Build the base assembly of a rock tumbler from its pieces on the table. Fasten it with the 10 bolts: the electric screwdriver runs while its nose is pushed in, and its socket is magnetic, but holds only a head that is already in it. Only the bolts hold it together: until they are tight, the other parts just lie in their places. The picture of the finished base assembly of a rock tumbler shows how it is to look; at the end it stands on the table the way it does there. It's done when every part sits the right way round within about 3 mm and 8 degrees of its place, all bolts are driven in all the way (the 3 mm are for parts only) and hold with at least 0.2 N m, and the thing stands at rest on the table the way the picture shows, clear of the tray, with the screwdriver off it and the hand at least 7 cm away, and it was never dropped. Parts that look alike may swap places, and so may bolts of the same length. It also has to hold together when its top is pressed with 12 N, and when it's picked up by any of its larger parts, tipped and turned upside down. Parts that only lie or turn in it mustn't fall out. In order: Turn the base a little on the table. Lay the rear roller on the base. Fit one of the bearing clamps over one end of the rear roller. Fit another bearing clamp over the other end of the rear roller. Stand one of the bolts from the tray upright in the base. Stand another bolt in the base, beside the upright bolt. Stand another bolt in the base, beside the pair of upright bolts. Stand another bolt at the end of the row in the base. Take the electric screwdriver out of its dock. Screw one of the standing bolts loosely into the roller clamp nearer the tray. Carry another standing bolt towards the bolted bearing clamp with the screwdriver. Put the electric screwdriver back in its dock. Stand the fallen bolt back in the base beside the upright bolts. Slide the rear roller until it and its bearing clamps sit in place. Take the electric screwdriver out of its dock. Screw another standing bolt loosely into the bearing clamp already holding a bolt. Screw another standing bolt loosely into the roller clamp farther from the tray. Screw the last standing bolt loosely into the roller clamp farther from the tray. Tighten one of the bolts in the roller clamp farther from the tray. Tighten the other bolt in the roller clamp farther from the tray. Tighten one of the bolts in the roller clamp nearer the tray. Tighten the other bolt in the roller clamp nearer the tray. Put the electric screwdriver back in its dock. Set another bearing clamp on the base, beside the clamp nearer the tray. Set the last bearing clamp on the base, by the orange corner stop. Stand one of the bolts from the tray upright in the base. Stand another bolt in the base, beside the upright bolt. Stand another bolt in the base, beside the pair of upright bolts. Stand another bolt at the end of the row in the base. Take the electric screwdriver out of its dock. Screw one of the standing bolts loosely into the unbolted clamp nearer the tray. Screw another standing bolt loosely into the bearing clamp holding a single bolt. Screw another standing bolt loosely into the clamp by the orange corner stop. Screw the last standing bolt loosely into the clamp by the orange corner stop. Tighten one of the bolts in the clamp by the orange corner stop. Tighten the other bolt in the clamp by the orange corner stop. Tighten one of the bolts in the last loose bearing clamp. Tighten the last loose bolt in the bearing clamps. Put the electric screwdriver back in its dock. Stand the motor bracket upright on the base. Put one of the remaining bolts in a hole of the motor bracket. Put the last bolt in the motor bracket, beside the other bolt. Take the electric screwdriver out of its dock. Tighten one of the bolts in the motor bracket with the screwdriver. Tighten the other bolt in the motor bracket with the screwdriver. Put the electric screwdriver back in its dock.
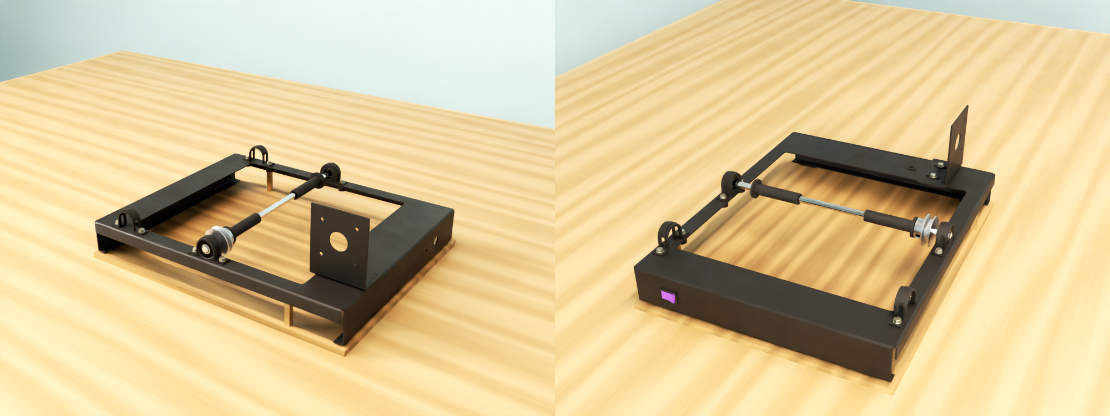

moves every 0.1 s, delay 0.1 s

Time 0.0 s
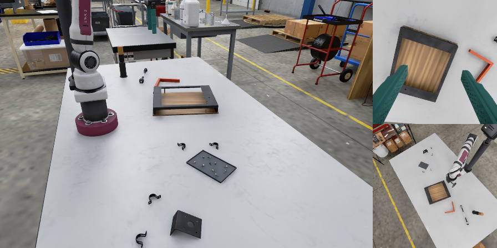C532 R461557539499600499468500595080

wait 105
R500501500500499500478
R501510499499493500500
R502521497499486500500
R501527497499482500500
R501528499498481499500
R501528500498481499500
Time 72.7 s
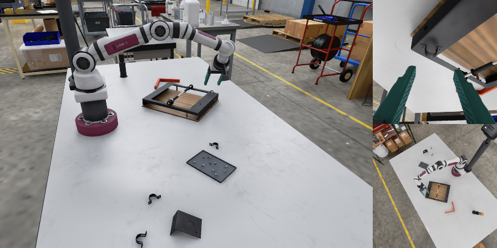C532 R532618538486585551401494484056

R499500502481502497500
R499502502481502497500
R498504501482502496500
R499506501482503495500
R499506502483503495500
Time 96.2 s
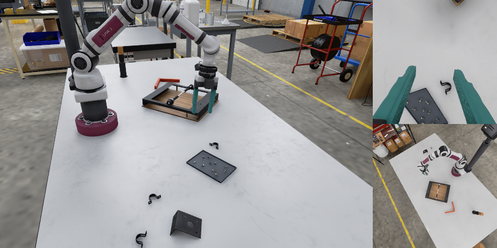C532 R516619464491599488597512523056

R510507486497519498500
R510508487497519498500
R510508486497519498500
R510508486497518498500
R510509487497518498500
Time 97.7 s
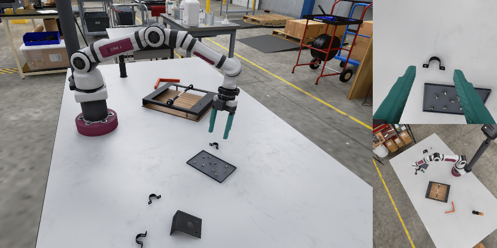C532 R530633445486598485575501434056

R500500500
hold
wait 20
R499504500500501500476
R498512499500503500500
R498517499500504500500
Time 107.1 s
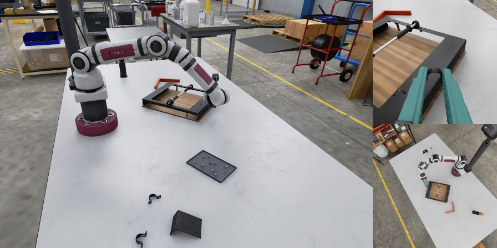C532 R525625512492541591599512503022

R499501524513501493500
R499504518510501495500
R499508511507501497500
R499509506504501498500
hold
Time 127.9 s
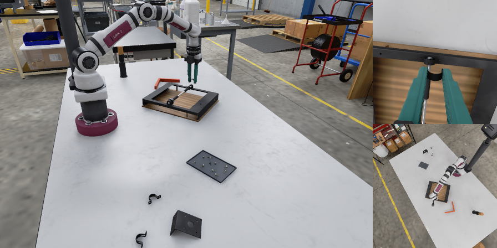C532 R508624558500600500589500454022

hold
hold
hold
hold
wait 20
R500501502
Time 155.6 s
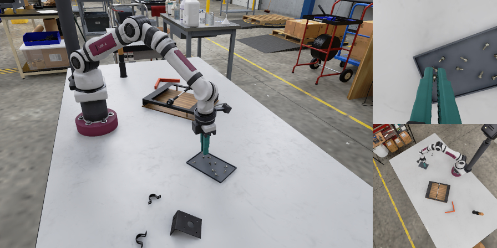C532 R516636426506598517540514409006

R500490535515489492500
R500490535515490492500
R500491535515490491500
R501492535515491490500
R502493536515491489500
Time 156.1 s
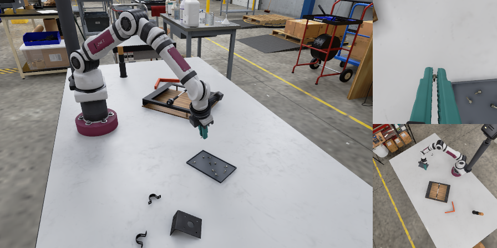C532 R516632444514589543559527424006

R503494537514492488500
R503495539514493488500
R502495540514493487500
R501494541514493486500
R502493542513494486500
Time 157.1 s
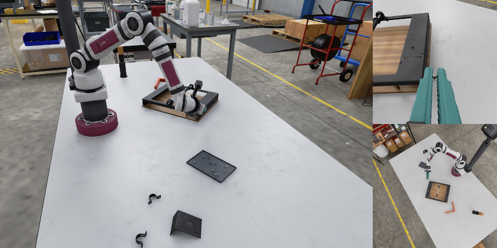C532 R519625488536549580586517451006

R501499537504499486500
R500502529502499489500
R499505520501499492500
R499506512501500495500
R500507506
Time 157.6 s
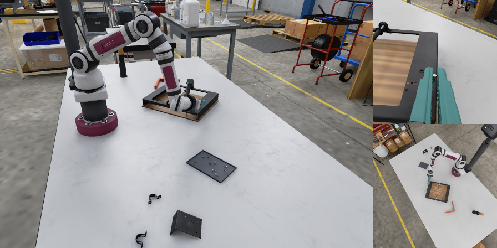C532 R519626503543537582588501453006

R500508503
hold
hold
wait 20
R500501500
hold
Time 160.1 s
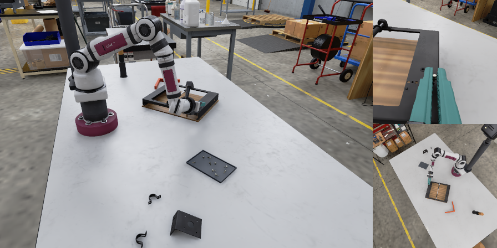C532 R519629505544536582588501453006

R499502499
R499503499
R500503500
R500503500
R500503500
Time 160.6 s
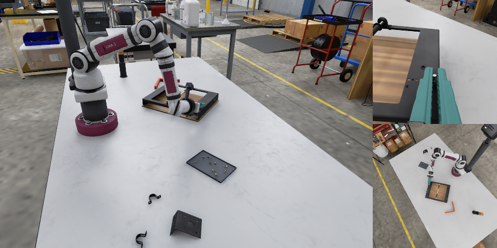C532 R519630504544536582588501453006

hold
R500502500
hold
hold
hold
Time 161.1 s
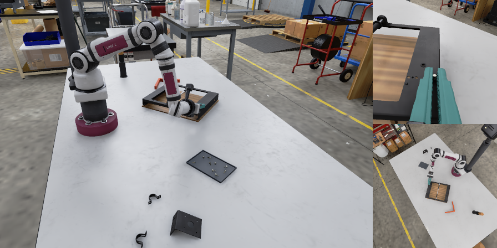C532 R519631504544536582588501453006

hold
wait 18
R500500501500500500507
hold
hold
hold
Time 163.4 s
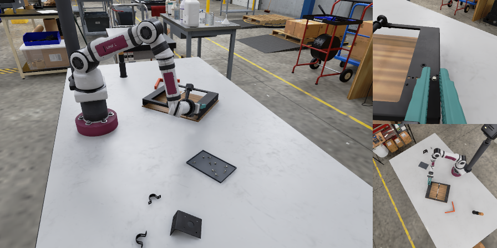C532 R519631505544536582588501453013

R500499499
R500496499
R500494500
R500491500
R499489497500500501500
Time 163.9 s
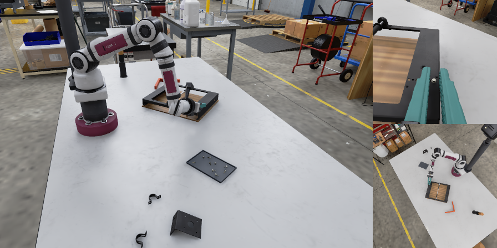C532 R519629504544536582588501453013

R498489488500500505500
R497491478500501510505
R497494470500502514500
R496496466499502516500
R496498463497503517497
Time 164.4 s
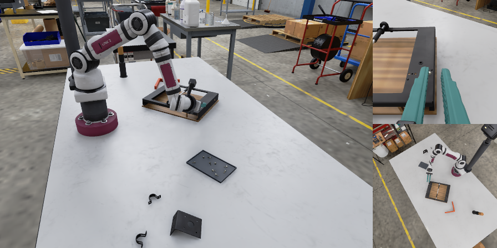C532 R517624494539543581586514451018

R496500462495504518500
R496502463493505518500
R496503464492506517500
R497504465491506517500
R497504465490507516500
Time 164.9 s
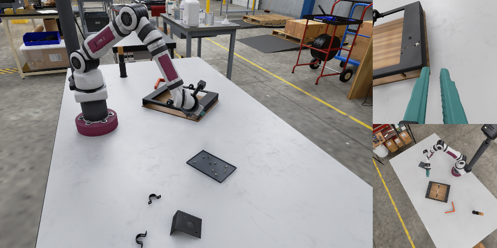C532 R515625475530562573573534441015

R497504465490508515500
R496505466489508514500
R496505467489509514500
R496505467488510513500
R496506467488510512500
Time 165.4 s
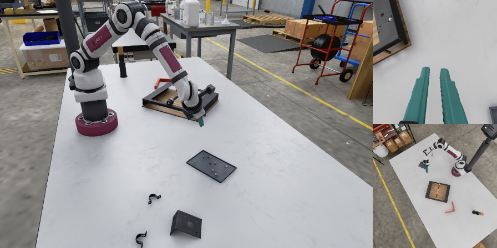C532 R513627457520580556553539425015

R497506468488511512500
R498507469488511511500
R498508469488511510500
R498509469487512510500
R498509469487513509500
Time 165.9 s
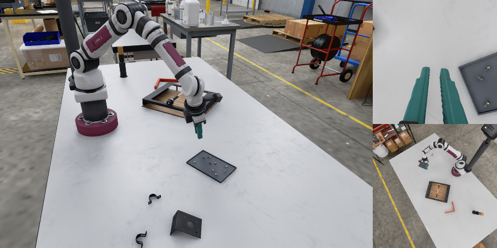C532 R512631440512593535530530409015

R497508471487513508500
R497508471487513507500
R498508470487513506500
R498508470488513506500
R498507473488512505500
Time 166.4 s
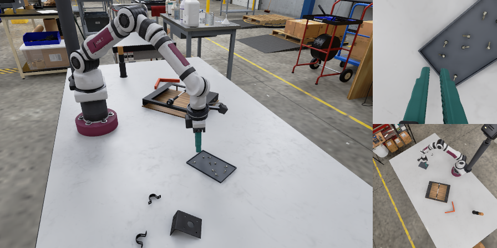C532 R510635424504599511504511401015

R498506479490510503500
R499503488
R499501496498501501500
hold
hold
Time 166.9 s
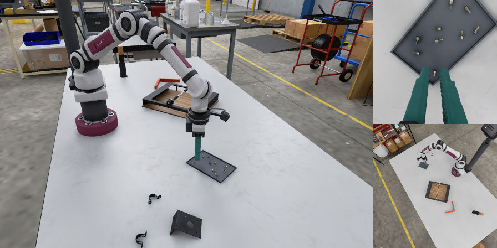C532 R510637417501600501493501400015

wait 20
R500500500500500500497
R500504500
R499508500500500500507
R498510499
R499509499
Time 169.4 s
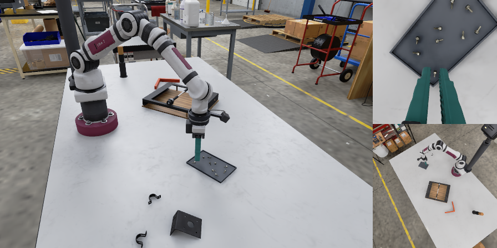C532 R509638417500600500493500400012

R499508500
R500507500
R500505500
R500504500
hold
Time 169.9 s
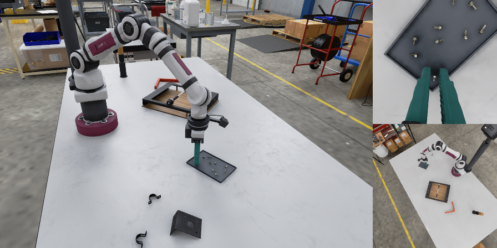C532 R509642417500600500493500400012

R500501500
hold
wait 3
R500500500500500500497
hold
hold
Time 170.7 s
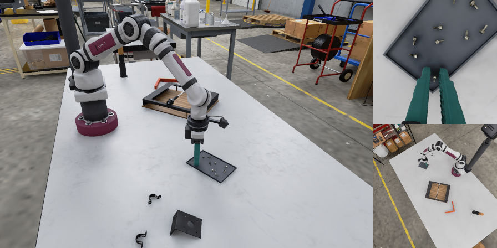C532 R509643417500600500493500400009

R500500499500500500497
hold
R500500500
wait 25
R499496503502500499500
R499491507504500498500
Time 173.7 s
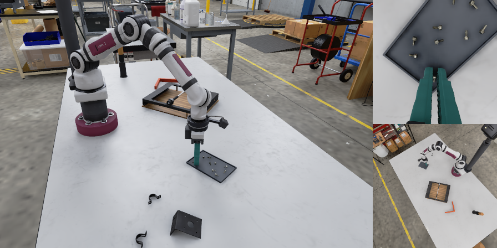C532 R509643417500600500493500400006

R500489513508499497500
R500490518512499496500
R501491521515499494500
R502493523517499493500
R503494524517499492500
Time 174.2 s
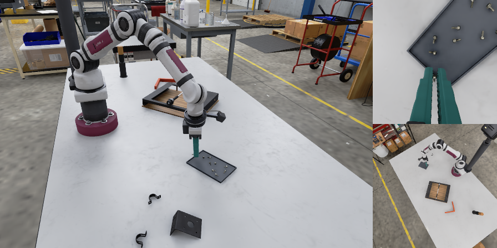C532 R509638424507598517495517402006

R504494524517499491500
R504493524517500489500
R503492524517500489500
R502493523517501489500
R502494524516502489500
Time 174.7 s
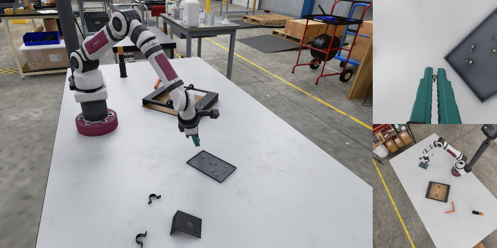C532 R511635437523587545501546411006

R502495525516504488500
R502496525515504488500
R503496525515505488500
R504496526514506488500
R504495527513508487500
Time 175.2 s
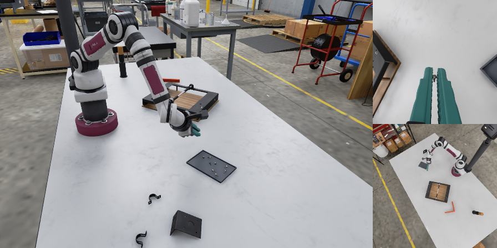C532 R512632450542565564508567426006

R503494528512509487500
R503493531510510487500
R504492535507511487500
R505492536502511488500
R505493536497510489500
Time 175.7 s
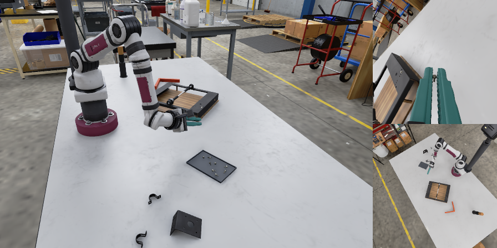C532 R514629466566540564513577438006

R504495535492509490500
R502497533488507491500
R501498530486504492500
R501498528484502492500
R501498525483500492500
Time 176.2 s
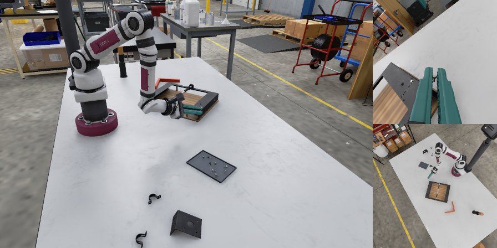C532 R516626483581535547516563424006

R501498523482499493500
R501499521483499493500
R501500520483499493500
R501500520483498493500
R501499520483497493500
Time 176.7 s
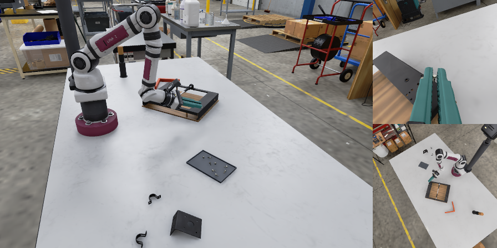C532 R516626494585537536522537410006

R501500518485498493500
R502501515486498494500
R501503512489498495500
R500505508493499497500
R500507504496500498500
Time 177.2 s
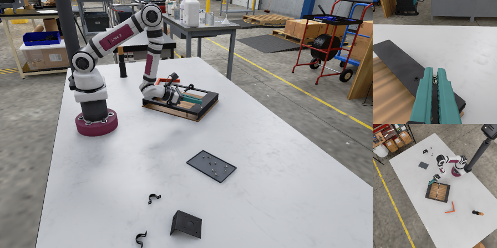C532 R517626504589536528529505404006

R500507502
R500505501
hold
hold
hold
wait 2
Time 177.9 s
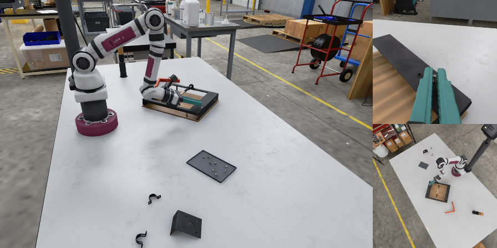C532 R517629505590535527529501404006

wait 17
R500500499
R499501499
R499502499
R499503500
R500503500
R500503500
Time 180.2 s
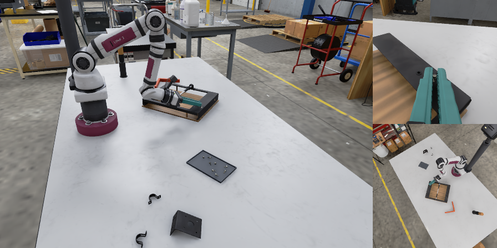C532 R516630505590535527529501404006

R500502500
R500502500
hold
hold
hold
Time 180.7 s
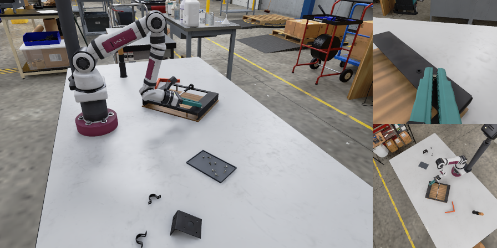C532 R516631505590535527529501404006

hold
hold
hold
hold
hold
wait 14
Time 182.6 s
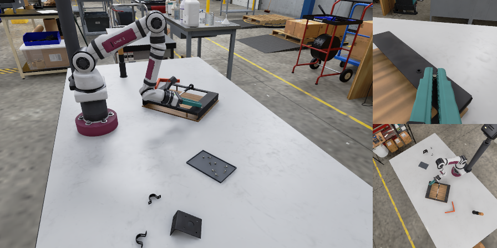C532 R516631505590535527529501404006

hold
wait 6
R500500500500500500507
hold
hold
hold
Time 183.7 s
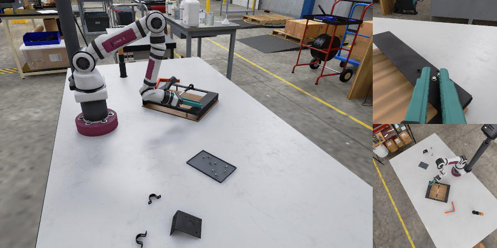C532 R516631505590535527529501404013

R500499500
R501497500
R501494500
R500491500
R500490496498498500500
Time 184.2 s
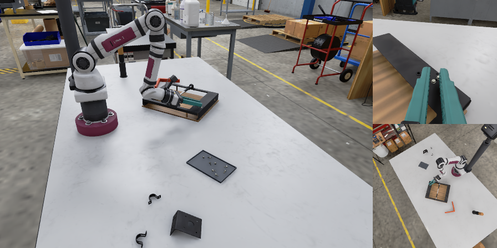C532 R517629505590535527529501404013

R501490489495494499500
R501493483492491498505
R502495480491489497500
R501497478490488495500
R500499476489488494497
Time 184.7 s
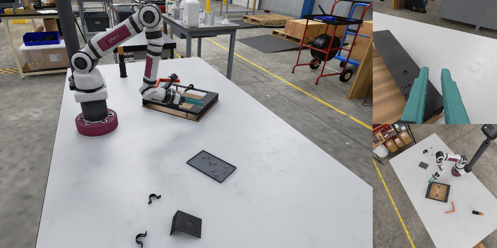C532 R517625498587536535541488410018

R499500476488488493500
R500500477488487492500
R500501478488487492500
R500501479488488492500
R500501481488489492500
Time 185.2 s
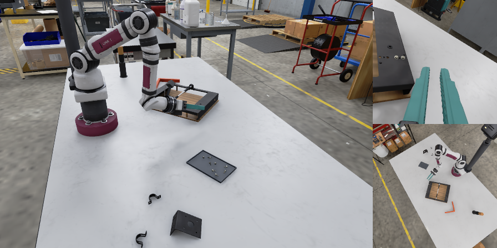C532 R517625485582533547557463427015

R499502483488489491500
R498502485488489491500
R498502486488489491500
R499501486488490492500
R500501487488490492500
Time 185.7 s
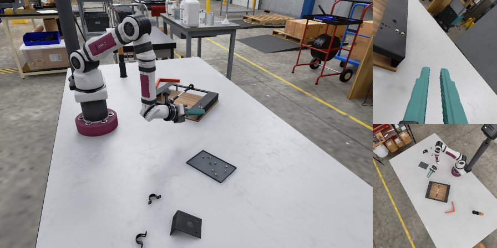C532 R516626477576531557562439450015

R500500488487489491500
R500501487487489491500
R500501488487489492500
R500501488487490492500
R500501488487490492500
